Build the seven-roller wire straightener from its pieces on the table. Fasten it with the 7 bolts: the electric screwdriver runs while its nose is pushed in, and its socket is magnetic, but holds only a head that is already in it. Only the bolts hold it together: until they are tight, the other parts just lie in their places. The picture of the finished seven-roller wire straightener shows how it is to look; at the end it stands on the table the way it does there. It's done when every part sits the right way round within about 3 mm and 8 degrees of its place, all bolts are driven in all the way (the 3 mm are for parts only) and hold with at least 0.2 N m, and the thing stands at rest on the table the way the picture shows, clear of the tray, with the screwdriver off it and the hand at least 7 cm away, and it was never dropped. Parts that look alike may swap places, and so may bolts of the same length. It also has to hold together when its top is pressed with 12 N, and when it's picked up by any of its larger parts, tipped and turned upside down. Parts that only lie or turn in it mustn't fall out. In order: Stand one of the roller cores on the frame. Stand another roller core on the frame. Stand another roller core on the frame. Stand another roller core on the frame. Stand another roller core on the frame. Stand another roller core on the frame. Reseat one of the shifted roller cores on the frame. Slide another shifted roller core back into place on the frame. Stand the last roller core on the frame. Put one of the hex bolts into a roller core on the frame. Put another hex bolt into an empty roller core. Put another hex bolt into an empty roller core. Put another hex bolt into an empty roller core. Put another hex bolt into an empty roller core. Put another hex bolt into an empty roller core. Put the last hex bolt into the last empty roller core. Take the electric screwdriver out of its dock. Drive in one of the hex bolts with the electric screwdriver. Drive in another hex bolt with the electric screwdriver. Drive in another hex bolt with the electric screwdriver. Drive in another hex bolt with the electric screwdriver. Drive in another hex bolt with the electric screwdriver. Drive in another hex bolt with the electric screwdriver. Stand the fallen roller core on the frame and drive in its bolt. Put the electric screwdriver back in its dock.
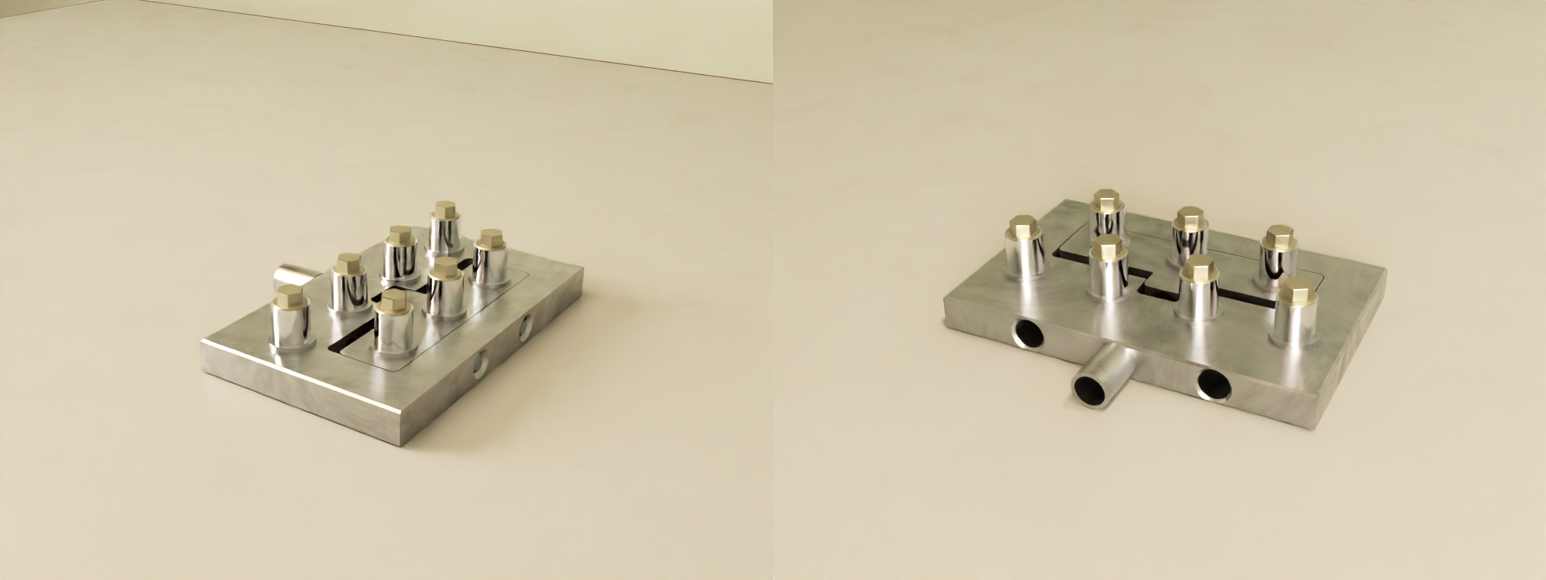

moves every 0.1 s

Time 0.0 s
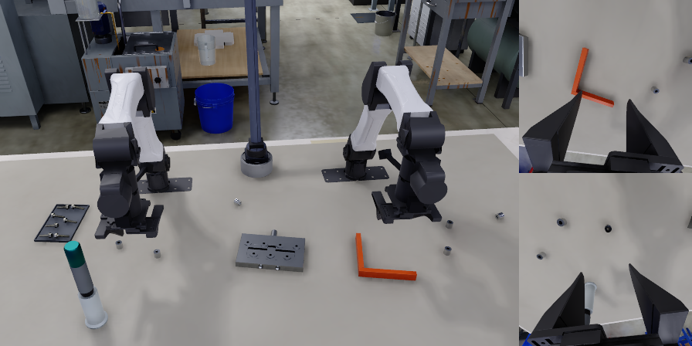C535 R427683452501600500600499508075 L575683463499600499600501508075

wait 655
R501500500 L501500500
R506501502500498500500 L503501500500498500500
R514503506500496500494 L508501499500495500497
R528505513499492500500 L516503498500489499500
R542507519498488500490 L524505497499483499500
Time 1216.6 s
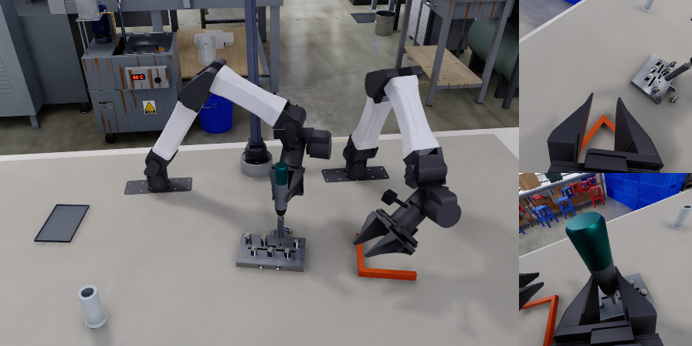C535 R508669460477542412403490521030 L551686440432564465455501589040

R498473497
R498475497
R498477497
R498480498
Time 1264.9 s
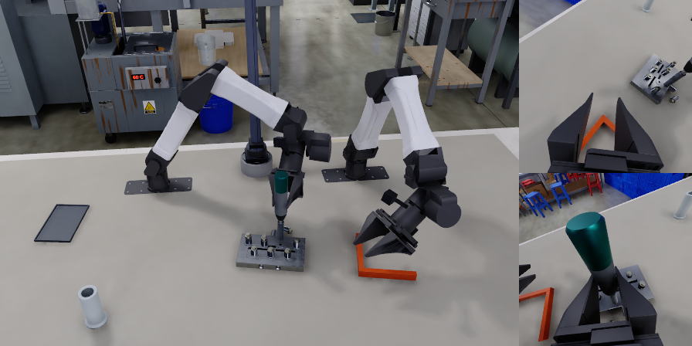C535 R508676461477551417403488520030 L551686440432564465455500589040

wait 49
R500493498496500501500
R500490498495500501500
R499487497493500501500
R499482496491500501500
R498477496489501501500
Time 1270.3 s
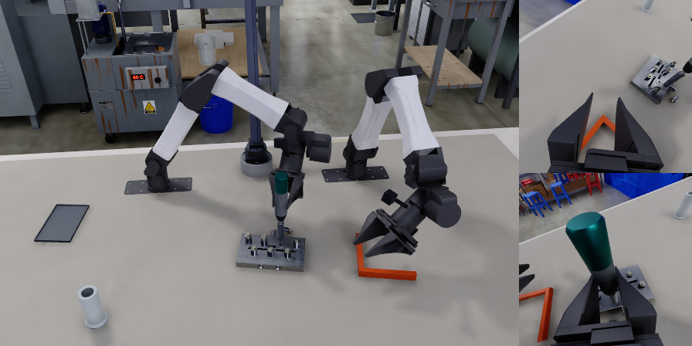C535 R508676461477551417403488520030 L551686440432564465455500589040

R498472495487501501500
R498469495486501500500
R497467495485502500500
R496467496485502500500
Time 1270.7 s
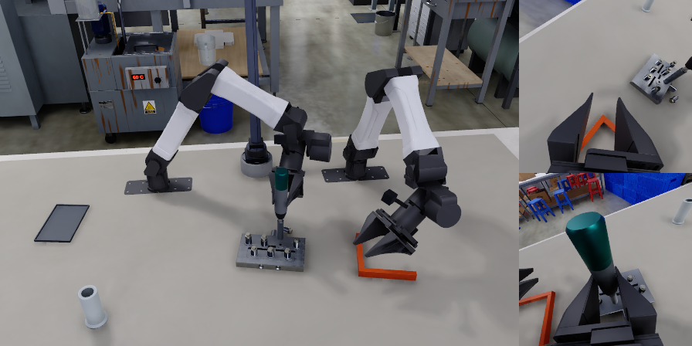C535 R508672461477546414403489521030 L551686440432564465455500589040

R496468496
R496470497488501500500
R497472497490501500500
R498474497
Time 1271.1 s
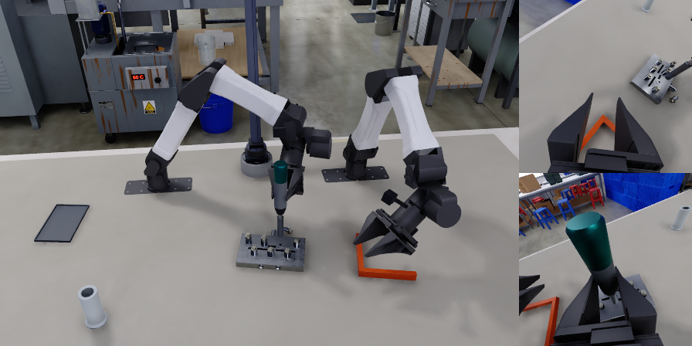C535 R507668460476541412403491522030 L551686440432564465455500589040

R499477497
R499479497
hold
hold
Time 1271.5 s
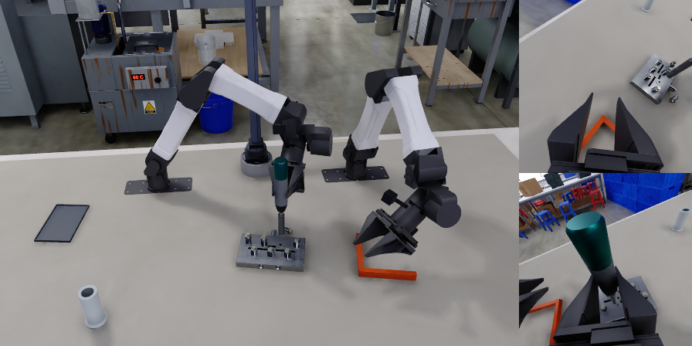C535 R508666460477541412403492522030 L551686440432564465455500589040

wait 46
R499486499
R499488500
R499490501
R499493502
R500493502
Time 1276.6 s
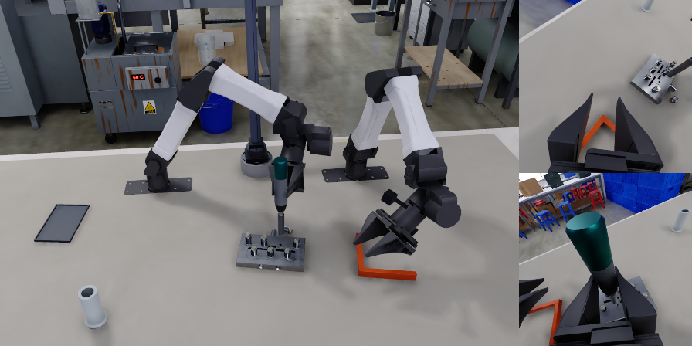C535 R508666460477541412403492522030 L551686440432564465455500589040

R500494502
hold
hold
hold
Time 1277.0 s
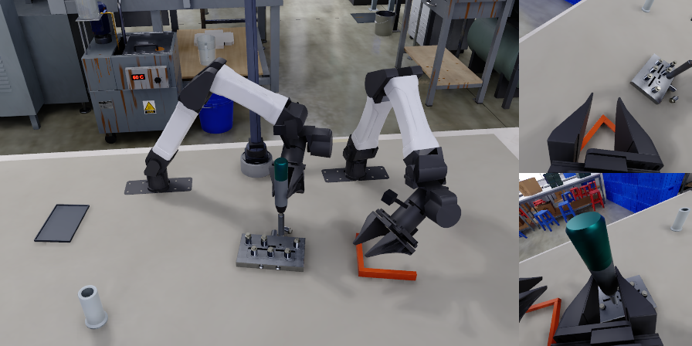C535 R508667461477541412403492522030 L551686440432564465455500589040

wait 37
R499489498
R499490497
R499491497
R499492496
R500493497
R500494497
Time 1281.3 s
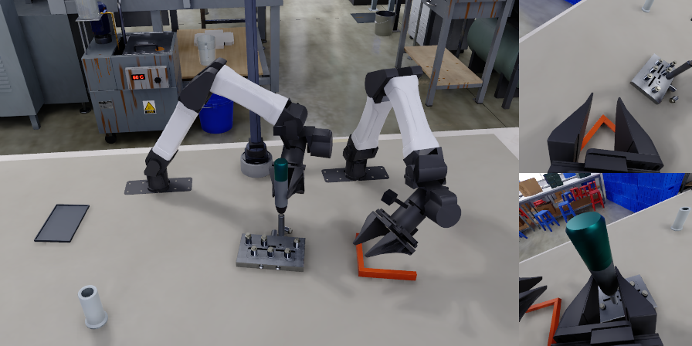C535 R508668460476541412403492522030 L551686440432564465455500589040

R500496498495500502500
R500498498497500502500
R500498499
R500497499498500501500
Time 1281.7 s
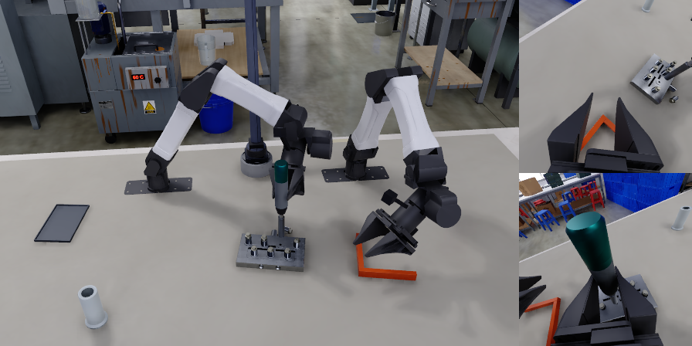C535 R508669460476541412403491522030 L551686440432564465455500589040

R499498499499500501500
R499499499500500501500
R499506500503500501500
R499512502506499501500
